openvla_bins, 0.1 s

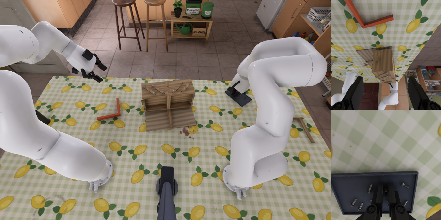R 458 -115 998, 0 55 83, -54 -70 47, 11. L -325 -186 772, 57 47 67, 4 -83 55, 75. Camera 796, 0 -55 -83

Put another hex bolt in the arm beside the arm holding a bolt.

127 128 127 128 128 127 60 128 128 128 128 128 128 215
